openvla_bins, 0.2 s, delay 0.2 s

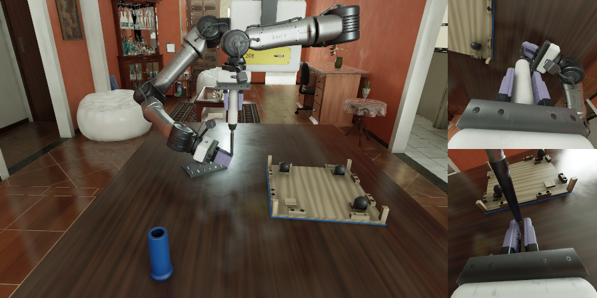R 12 35 896, 91 41 -1, -18 38 -91, 10. L 27 -133 820, -1 92 39, -100 -2 1, 30. Base. Camera 466, 1 -92 -39

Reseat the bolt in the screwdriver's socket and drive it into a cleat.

128 128 128 128 128 128 28 128 128 128 128 128 128 3 128 128 128
